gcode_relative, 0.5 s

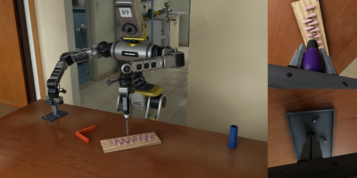R 378 -424 15, 0 0 -100, -1 100 0, 1. L 518 185 221, -1 0 -100, -97 -26 0, 34. Base. Camera 1817 891 829, -84 -43 -33, -45 89 -2

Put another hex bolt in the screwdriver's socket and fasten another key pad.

T1 G91 G1 X0.0 Y0.0 Z0.0 A0.0 B0.0 C0.0 S3.7
T2 G91 G1 X0.0 Y0.0 Z0.0 A0.0 B0.0 C0.0 S23.9
